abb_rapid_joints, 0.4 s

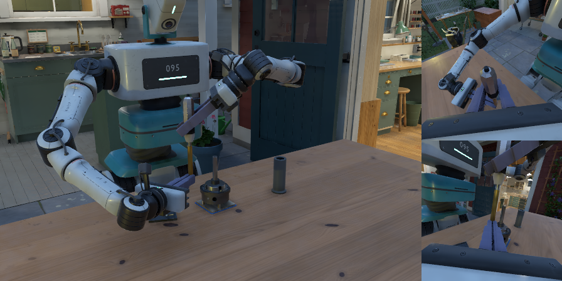R joints 57 35 -74 57 -28 98 -108, 410 -97 107, -53 85 -7, 85 53 0, 2. L joints 88 19 -77 84 -52 73 122, 396 -105 250, -38 -66 -64, -86 50 0, 30. Torso joints 299. Base. Camera 1305 -593 540, -81 51 -30, 54 84 -1
T_ROB_R: MoveAbsJ [57.0,35.1,-74.2,57.4,-27.9,98.2,-108.1], vmax, fine, tool0;
T_ROB_R: g_MoveTo 2.4;
T_ROB_L: MoveAbsJ [87.7,18.9,-77.1,83.9,-52.3,72.9,122.2], vmax, fine, tool0;
T_ROB_L: g_MoveTo 30.0;
Set_torso [298.8];
Set_base [0.0,0.0,0.0];

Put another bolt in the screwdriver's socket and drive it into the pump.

T_ROB_R: MoveAbsJ [56.9,35.0,-74.0,57.3,-27.6,98.4,-108.4], vmax, fine, tool0;
T_ROB_R: g_MoveTo 17.4;
T_ROB_L: MoveAbsJ [87.8,18.8,-77.4,84.1,-52.6,72.9,122.5], vmax, fine, tool0;
T_ROB_L: g_MoveTo 0.5;
Set_base [-0.1,0.0,0.0];
